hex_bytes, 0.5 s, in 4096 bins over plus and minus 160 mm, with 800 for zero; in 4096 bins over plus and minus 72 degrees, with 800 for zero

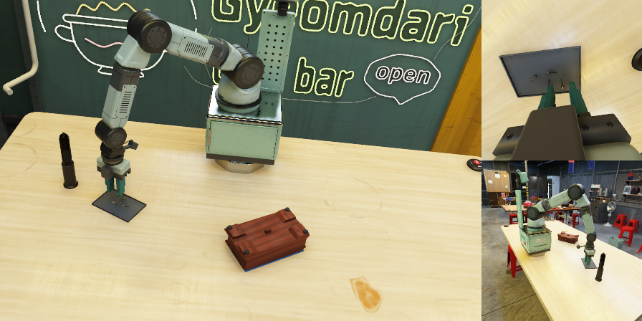R -307 1121 1246, 1 100 0, -91 1 42, 30. Camera 1917, 6 61 79, 100 -9 0

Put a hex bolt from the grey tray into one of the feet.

80480183A7FE8027F6DCC
